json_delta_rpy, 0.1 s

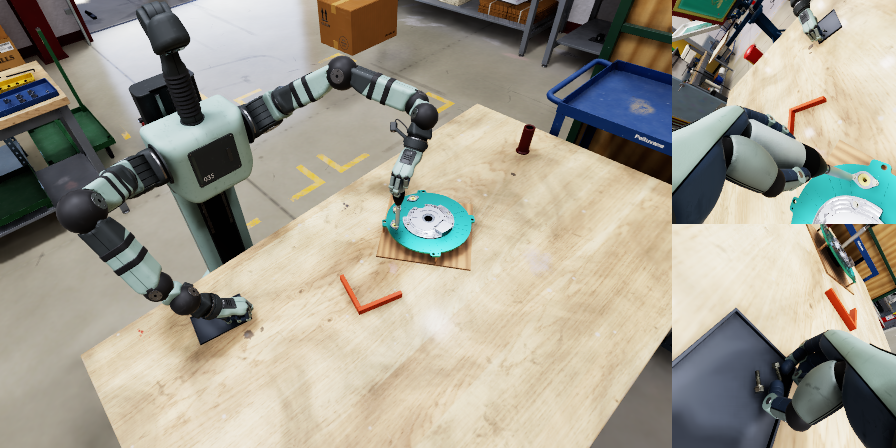R 455 -188 2, 0 0 -100, 28 96 0, 4, tips 15 27 90, 15 51 91, 6 37 62, -8 34 55. L 549 329 213, -2 -3 -100, -32 95 -3, 27, tips 12 -19 104, 19 -59 105, 5 -59 106, -9 -37 47. Base. Camera 1124 -329 983, -56 41 -72, 65 75 -7

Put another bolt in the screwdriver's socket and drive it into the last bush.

{"right": {"position": {"x": -0.2, "y": -0.1, "z": 0.6}, "grip": 0.04}, "left": {"grip": 0.15}}
